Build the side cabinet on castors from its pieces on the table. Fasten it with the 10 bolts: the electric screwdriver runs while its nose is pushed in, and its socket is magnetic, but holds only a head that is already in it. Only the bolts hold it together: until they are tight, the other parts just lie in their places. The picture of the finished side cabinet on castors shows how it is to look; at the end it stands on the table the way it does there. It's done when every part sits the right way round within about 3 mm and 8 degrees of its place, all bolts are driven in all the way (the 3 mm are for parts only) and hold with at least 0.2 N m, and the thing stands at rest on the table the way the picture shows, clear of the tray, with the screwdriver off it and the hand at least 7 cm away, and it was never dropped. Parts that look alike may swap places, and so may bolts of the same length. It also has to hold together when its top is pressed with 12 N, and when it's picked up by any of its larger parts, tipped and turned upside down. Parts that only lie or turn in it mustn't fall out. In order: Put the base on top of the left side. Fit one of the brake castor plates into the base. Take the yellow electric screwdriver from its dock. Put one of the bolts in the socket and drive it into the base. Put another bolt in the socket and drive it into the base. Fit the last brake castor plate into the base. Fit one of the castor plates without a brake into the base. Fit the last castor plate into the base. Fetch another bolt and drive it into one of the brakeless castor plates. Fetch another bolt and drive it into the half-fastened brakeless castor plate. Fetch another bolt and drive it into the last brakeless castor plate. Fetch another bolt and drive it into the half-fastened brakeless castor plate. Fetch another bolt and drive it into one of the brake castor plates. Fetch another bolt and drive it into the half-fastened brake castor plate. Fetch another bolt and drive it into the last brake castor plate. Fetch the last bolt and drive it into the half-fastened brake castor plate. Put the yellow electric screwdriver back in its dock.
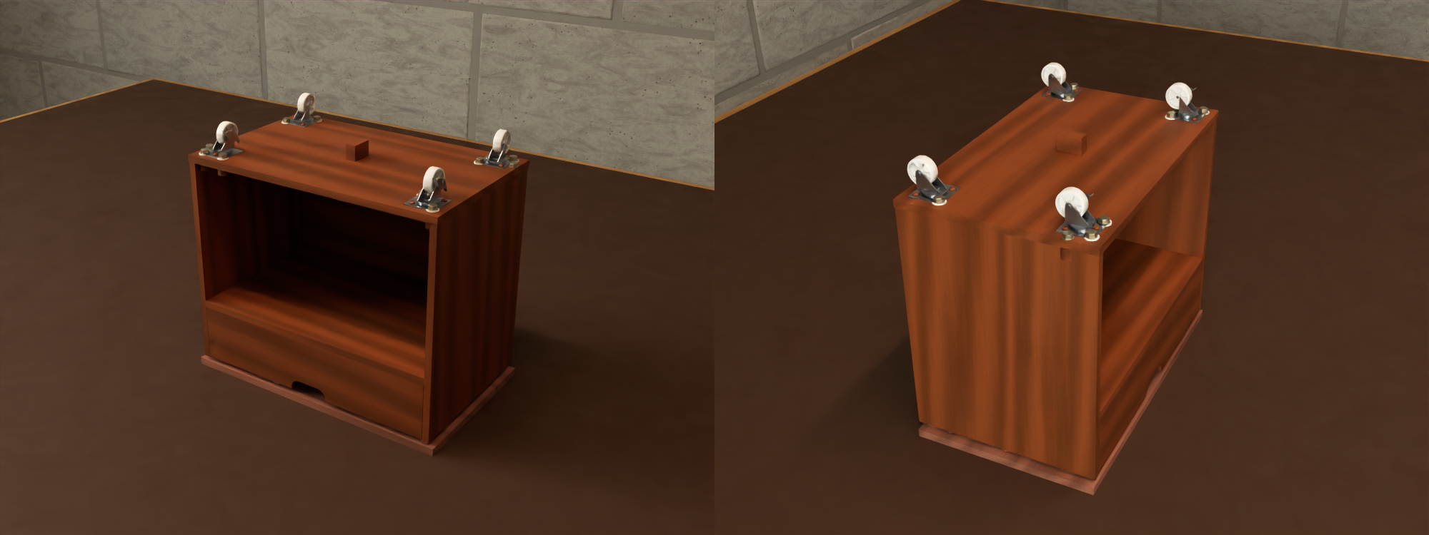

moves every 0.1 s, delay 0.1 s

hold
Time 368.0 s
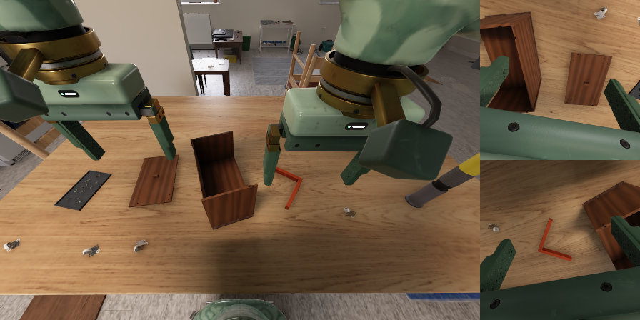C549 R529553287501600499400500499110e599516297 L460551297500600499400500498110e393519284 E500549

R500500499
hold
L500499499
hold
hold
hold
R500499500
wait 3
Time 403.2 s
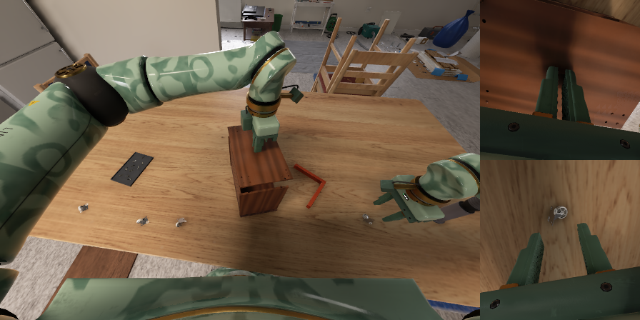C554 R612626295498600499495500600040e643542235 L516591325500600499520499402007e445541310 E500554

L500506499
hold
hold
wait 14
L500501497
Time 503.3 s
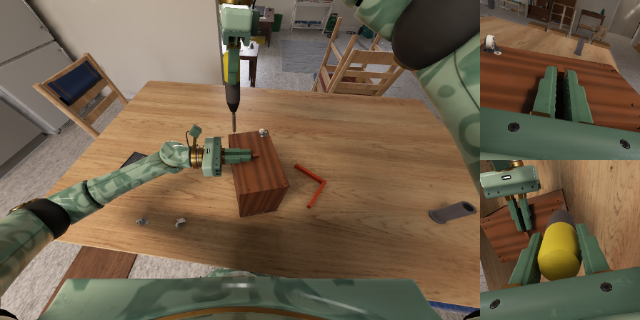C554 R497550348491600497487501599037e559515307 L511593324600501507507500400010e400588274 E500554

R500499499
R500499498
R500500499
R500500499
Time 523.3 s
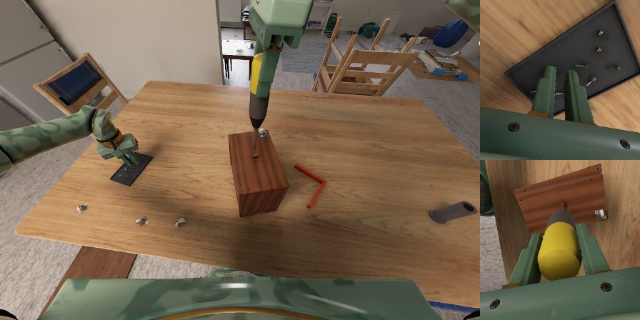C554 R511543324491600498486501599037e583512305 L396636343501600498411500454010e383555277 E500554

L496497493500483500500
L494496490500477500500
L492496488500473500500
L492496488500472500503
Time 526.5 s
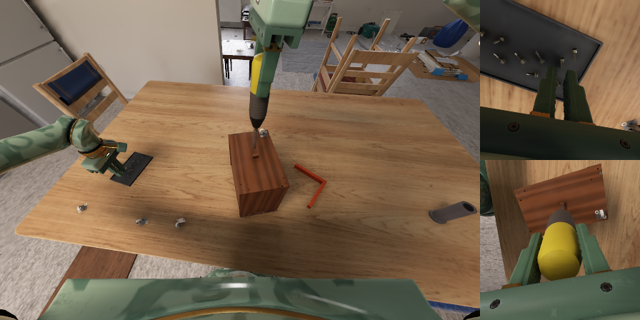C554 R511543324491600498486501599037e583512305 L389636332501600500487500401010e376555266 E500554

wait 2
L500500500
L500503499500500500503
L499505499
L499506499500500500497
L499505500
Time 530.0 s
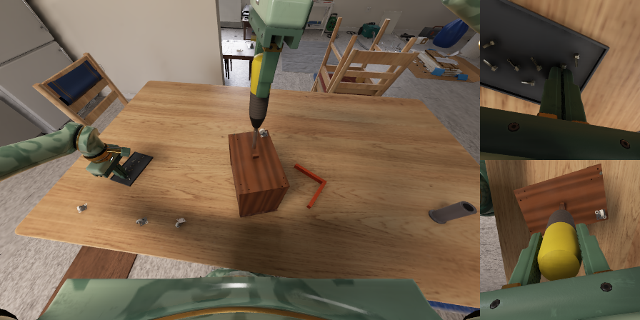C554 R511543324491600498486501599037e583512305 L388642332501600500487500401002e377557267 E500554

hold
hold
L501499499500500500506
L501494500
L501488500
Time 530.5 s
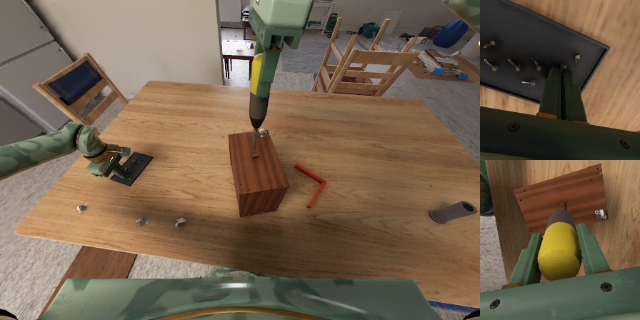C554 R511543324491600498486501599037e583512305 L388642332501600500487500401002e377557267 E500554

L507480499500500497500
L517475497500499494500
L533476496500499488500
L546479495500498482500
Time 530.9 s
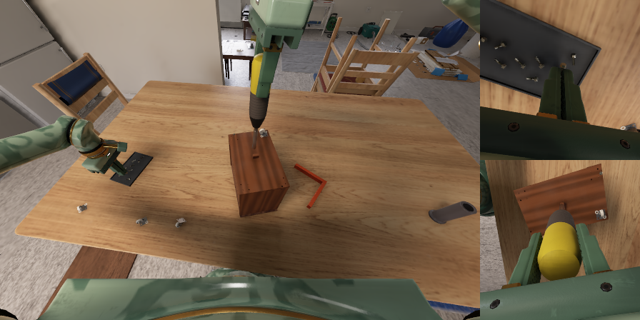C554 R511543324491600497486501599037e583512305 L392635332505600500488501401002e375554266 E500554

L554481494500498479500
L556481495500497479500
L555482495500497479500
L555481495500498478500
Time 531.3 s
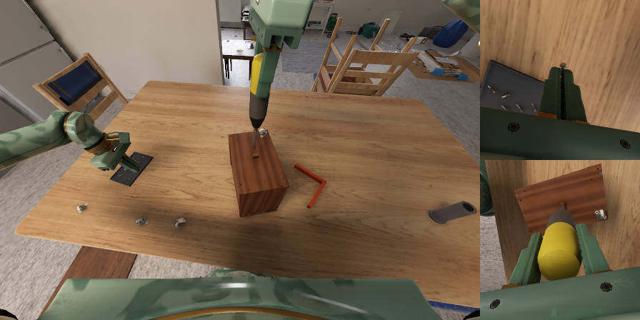C554 R511543324491600497486501599037e583512305 L415625330534594501492504400002e374554263 E500554

L555480495500498478500
L555479495500498478500
L555479494500498478500
L554478493499498478500
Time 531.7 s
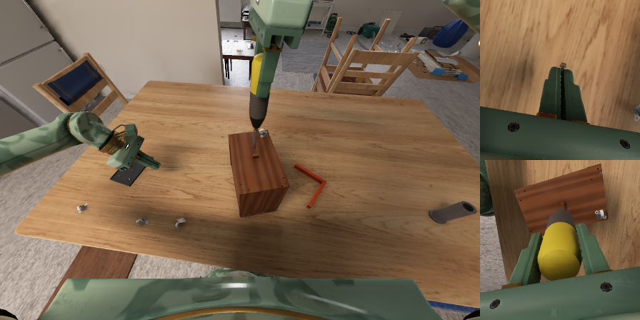C554 R511543324491600498486501599037e583512305 L437617329560580503497506400002e375557263 E500554

L555477493499498478500
L554477494499498479500
L554478494499498479500
L554478495499498478500
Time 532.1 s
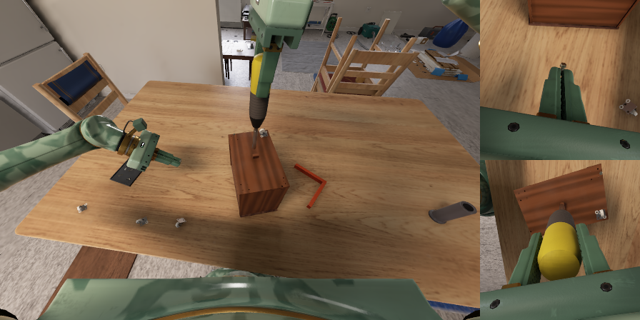C554 R511543324491600498486501599037e583512305 L457609327579562504500506400002e377561264 E500554

L553476494499499478500
L552475494499499478500
L552475494499499479500
L552476494499498479500
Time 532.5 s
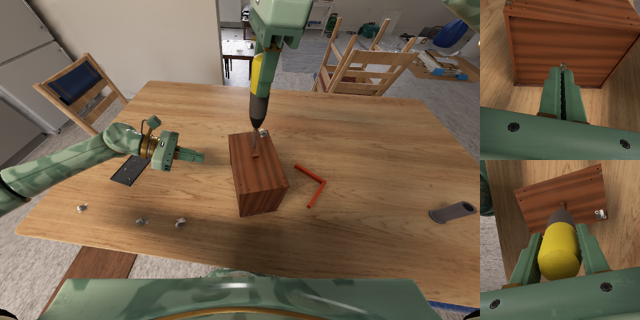C554 R511543324491600498486501599037e583512305 L478599325593536505503504400002e382570267 E500554

L551477494498499479500
L549481496498499481500
L542492498499499487500
L534503499500499493500
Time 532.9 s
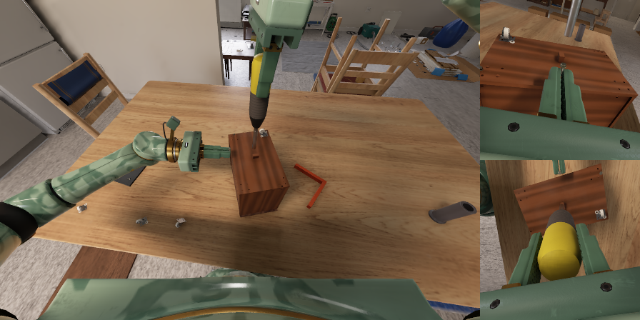C554 R511543324491600498486501599037e583512305 L499590324600508505505501400002e393583270 E500554

L523508499
L515508499
L508507500
L503506500
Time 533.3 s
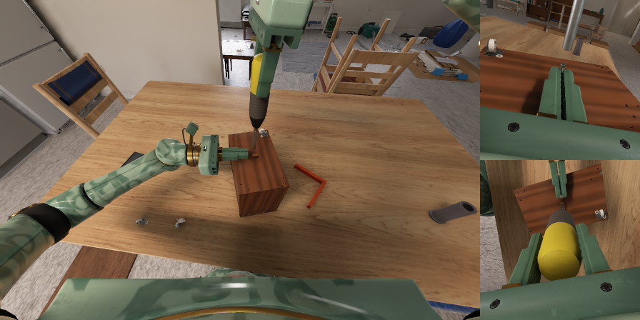C554 R511543324491600498486501599037e583512305 L510592324600502506506500400002e401590272 E500554

L500504500
L500501499
hold
hold
hold
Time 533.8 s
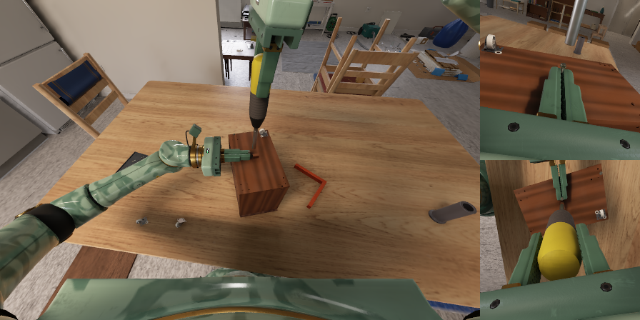C554 R511543324491600498486501599037e583512305 L511593324600502506506500400002e402591272 E500554

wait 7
R498501500
R494505500
R492507500
R493507500
R496505499
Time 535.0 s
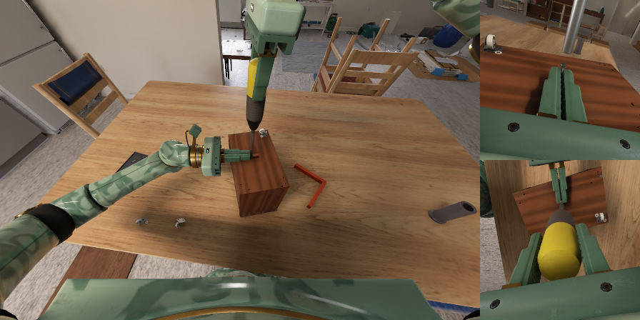C554 R509545324491600498486501599037e581513305 L511593324600502506506500400002e402591272 E500554

R499503499 L500500499
R500501499
R500502500
R499502500
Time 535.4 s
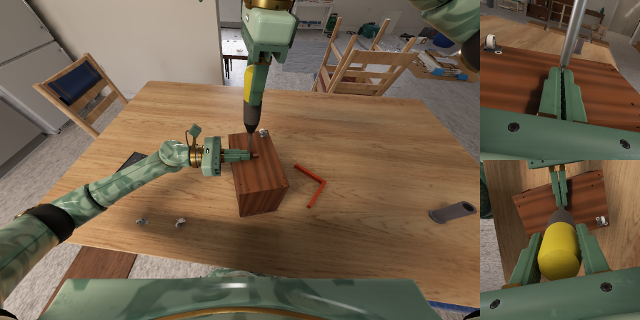C554 R508547324491600498486501599037e580515306 L511593324600502506506500400002e402591272 E500554

R499503499
R500504499
R500504499
R501504500
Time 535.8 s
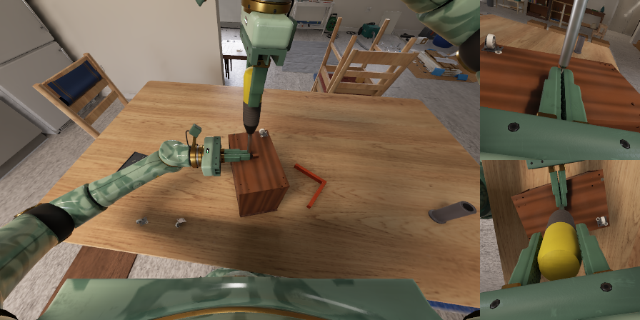C554 R508548324491600498486501599037e580515306 L511594324600503506506500400002e402590273 E500554

R501504500
R500504500
R500503499
R500501499
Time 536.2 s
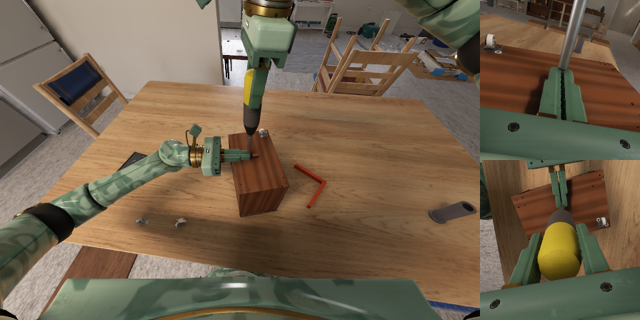C554 R508549324490599497486501599037e581516307 L511594324600503506506501400002e402590273 E500554

R500498499
R500498499
hold
hold
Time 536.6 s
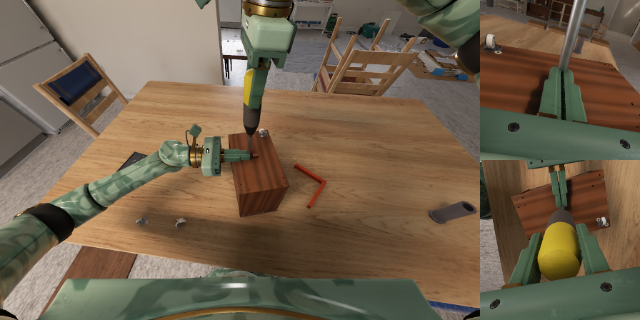C554 R508549324491600498486501599037e581516306 L511593324600502506506501400002e402590272 E500554

hold
hold
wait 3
L500500500500500499514
L500500500500500499508
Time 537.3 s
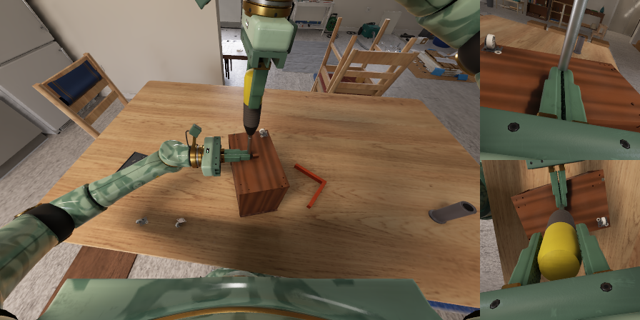C554 R508549324491600498486501599037e581516306 L511593324600502506506501400002e402590272 E500554

hold
hold
R500497500
R500493500
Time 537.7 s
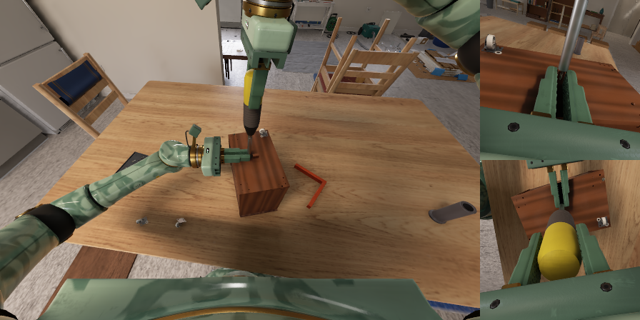C554 R508549324491600498486501599037e581516306 L511593324600502506506500400009e402591272 E500554

R501487498
R506480492
R513478484
R523485473
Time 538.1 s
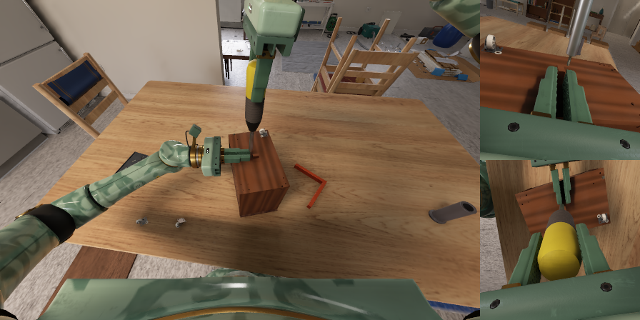C554 R510543322491600498486501599037e581513305 L511593324600501506506500400009e402591272 E500554

R530494465
R534498461
R533500461e532510490
R527503468
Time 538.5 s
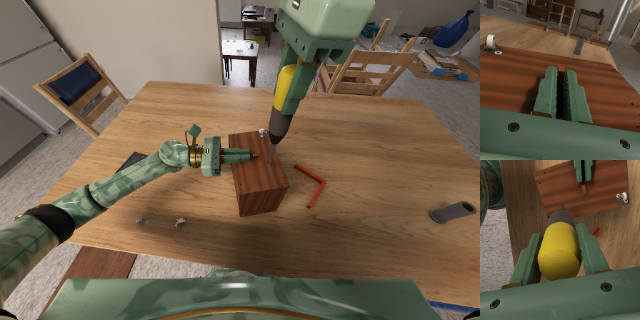C554 R522541308490600498486500599037e593513301 L510593324600502506506500400009e402591272 E500554

R520508477
R511510488
R504510496
R500505499
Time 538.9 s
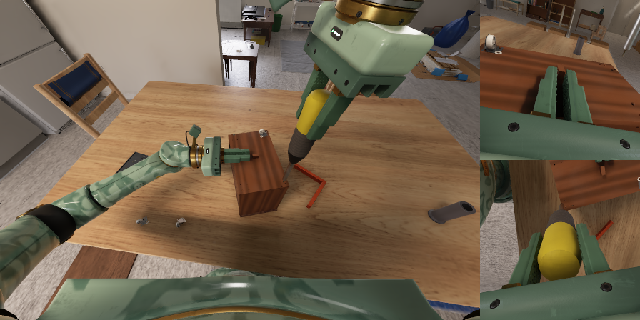C554 R529545300491600498486501599037e602518299 L510594324600501506506500400009e402591272 E500554

hold
hold
R500499500
hold
hold
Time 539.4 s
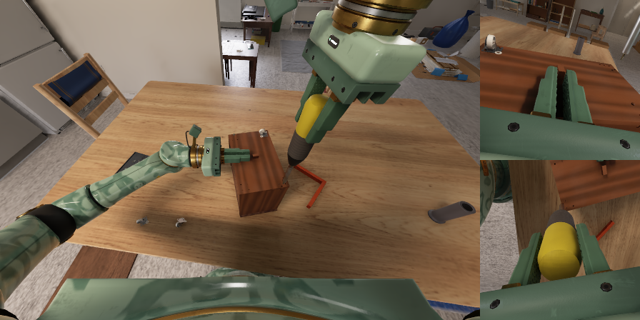C554 R529547300491600498486501599037e602519299 L511594324600501506506500400009e402591272 E500554

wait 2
R500500500
R501502500
R501504500
R501505500
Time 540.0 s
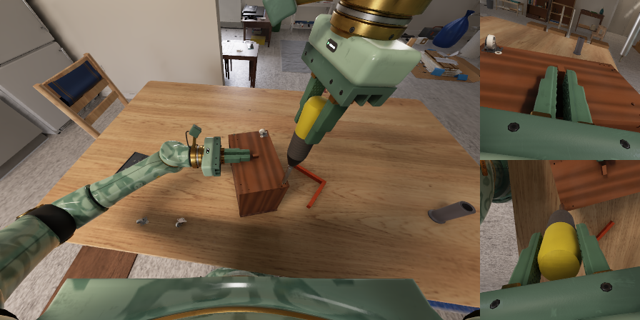C554 R530548301491600497486501599037e602519299 L511594324600501506506500400009e402591272 E500554

R501505500
R501504500
R501502500
R501501499
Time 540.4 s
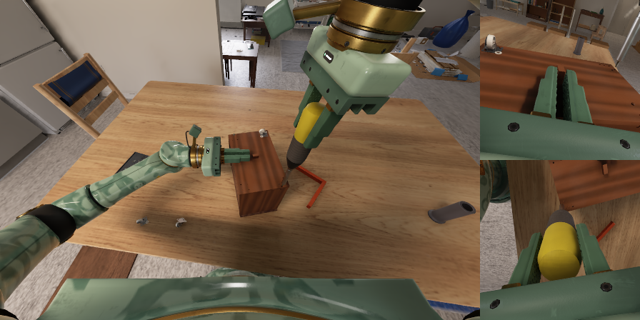C554 R530550301491600498486501599037e603521299 L511594324600501506506500400009e402591272 E500554

hold
R500499499
R500499499
R500500500
R500500500
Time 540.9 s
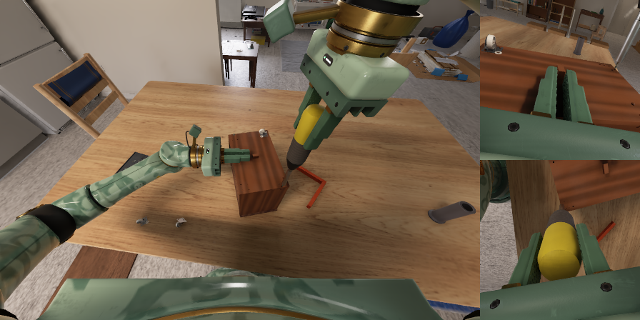C554 R530551301491600497486501599037e603522299 L511594324600501506506500400009e402591272 E500554

R500501500
R499501500
R500502500
R500502500
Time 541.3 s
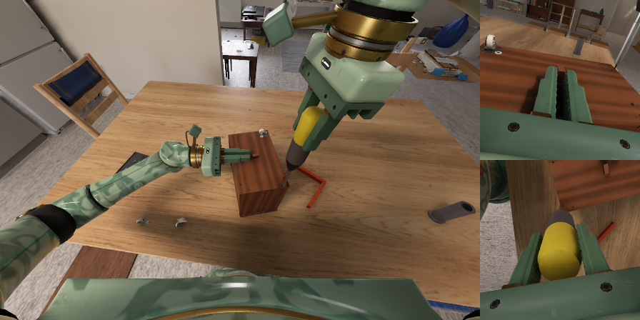C554 R530552301491600497486501599037e603522299 L511594324600501506506500400009e402591272 E500554

R501503499
R500504499
R500498499
R500498500
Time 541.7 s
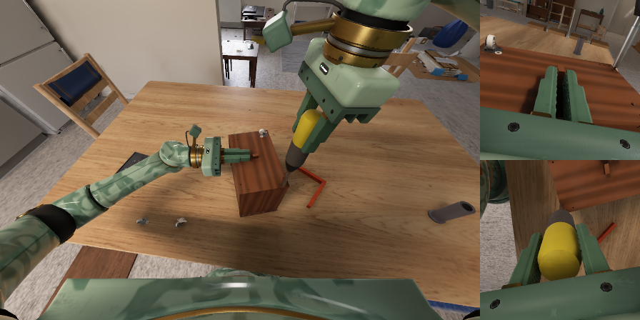C554 R530553301490600498487501599037e604523300 L511594324600502506506501400009e402591272 E500554

hold
hold
hold
hold
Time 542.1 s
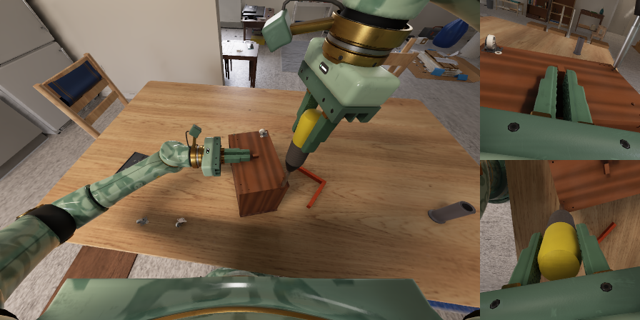C554 R530553301491600497486501599037e604523300 L511594324600501506506500400009e402591272 E500554

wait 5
R500499499
R499500499
R497499499
hold
R500499498
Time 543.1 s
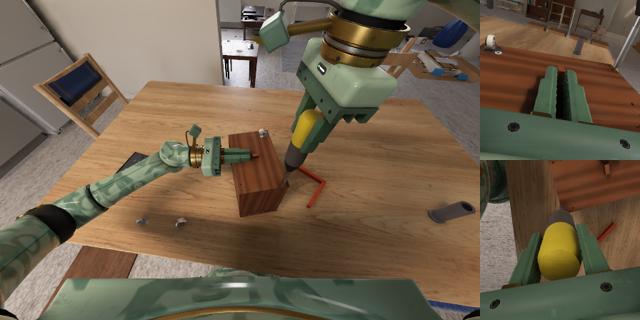C554 R529553301491600498486501599037e603523300 L511594324600501506506500400009e402591272 E500554

R503499497
R505499498
R504499501
R501499503
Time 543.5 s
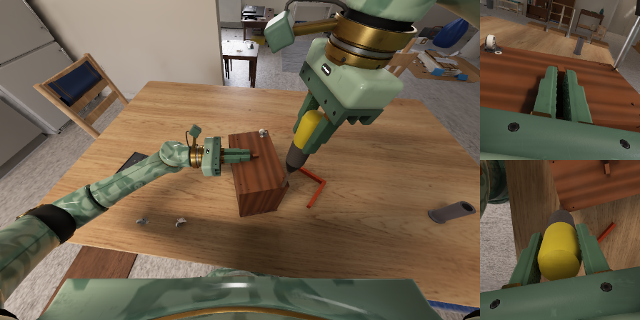C554 R530553300490599498486500599037e604523299 L511594324600501506506500400009e402591272 E500554

R498500503
R497500500
R497499497
R499500496
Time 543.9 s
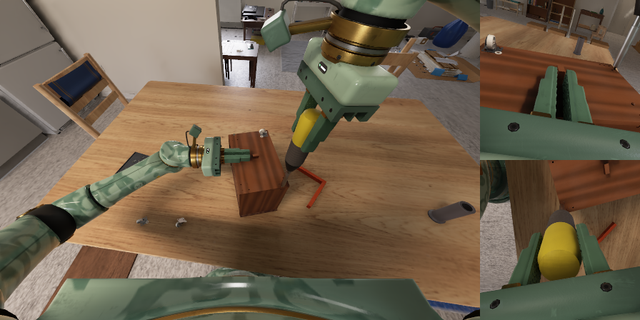C554 R530553301491600497487501599037e603523300 L511594324600501506506500400009e402591272 E500554

R501500497
R502500499
R501500501
R501501501
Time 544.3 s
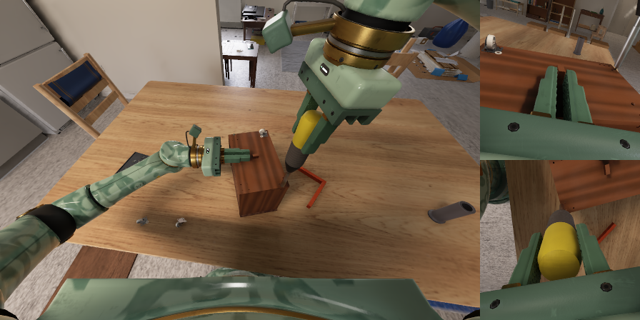C554 R530553300490599498486501599037e604523300 L511594324600501506506500400009e402591272 E500554

R500502500
R500503500
hold
hold
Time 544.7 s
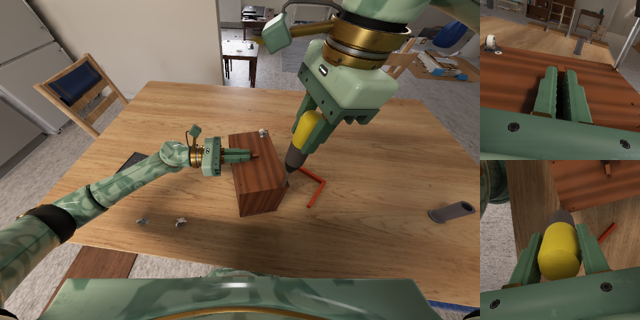C554 R530554301490600497486501599037e604523300 L511594324600501506506500400009e402591272 E500554

R500502500
hold
hold
hold
